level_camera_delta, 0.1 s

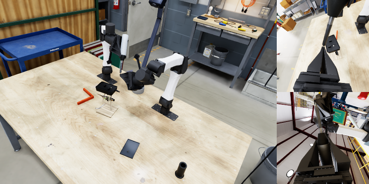R -49 497 1000, 60 -3 -80, 72 45 52, 36. L -45 580 927, -84 42 35, 54 53 65, 1. Camera 921, 5 60 80, 100 -9 0

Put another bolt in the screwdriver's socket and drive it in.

R501500500499512491490 L500500500500500500499
